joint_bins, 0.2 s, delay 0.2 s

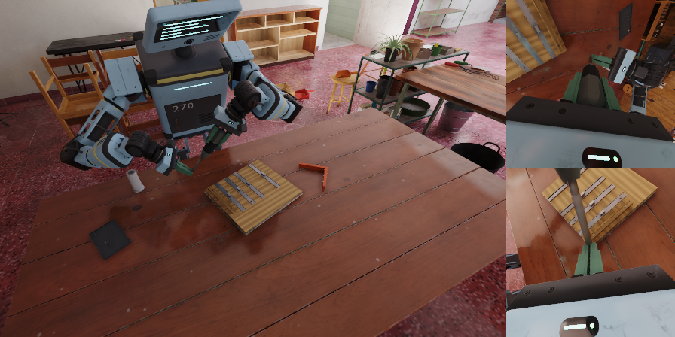R joints 63 50 -42 128 -103 69 -16, 428 -119 140, 17 66 -73, 97 -26 0, 2. L joints 96 21 -51 101 95 -91 60, 461 -8 271, -16 -60 -79, -20 -76 62, 34. Torso joints 400. Base. Camera 1179 -157 766, -70 29 -66, 40 91 -3

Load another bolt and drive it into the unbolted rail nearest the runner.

128 128 128 128 128 128 128 1 128 128 128 128 128 128 128 0 128 128 128 128
